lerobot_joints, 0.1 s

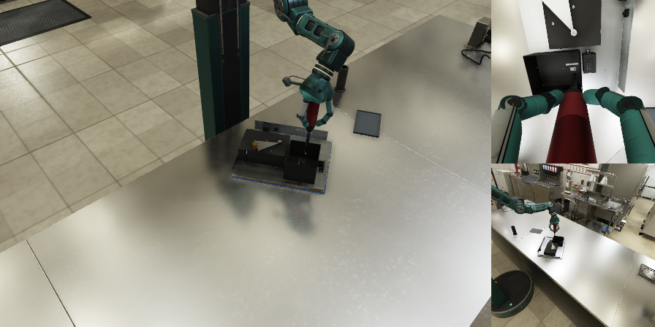R joints 15 42 51 -40 -84 -104, 576 -212 195, -2 -2 -100, 2 100 -2, 28, tips 0 -22 151, 20 11 152, -20 11 152. Torso joints 798. Base. Camera 1154 -1002 932, -54 48 -69, 67 74 0
{"j1.pos": 15.2, "j2.pos": 42.4, "j3.pos": 51.1, "j4.pos": -40.3, "j5.pos": -84.0, "j6.pos": -103.7, "grip.pos": 19, "thumb_x.pos": 0.0, "thumb_y.pos": -22.2, "thumb_z.pos": 151.5, "index_x.pos": 19.7, "index_y.pos": 11.4, "index_z.pos": 151.7, "middle_x.pos": -19.6, "middle_y.pos": 11.3, "middle_z.pos": 151.6, "t1.pos": 797.5, "forward.pos": 0.0, "left.pos": 0.0, "turn_left.pos": 0.0}

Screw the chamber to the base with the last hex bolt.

{"j1.pos": 15.2, "j2.pos": 42.5, "j3.pos": 48.3, "j4.pos": -40.6, "j5.pos": -81.8, "j6.pos": -101.8, "grip.pos": 9, "thumb_x.pos": 0.0, "thumb_y.pos": 1.9, "thumb_z.pos": 138.5, "index_x.pos": -11.9, "index_y.pos": -6.8, "index_z.pos": 129.5, "middle_x.pos": 12.0, "middle_y.pos": -6.9, "middle_z.pos": 129.5, "t1.pos": 797.6, "forward.pos": 0.0, "left.pos": 0.0, "turn_left.pos": 0.0}
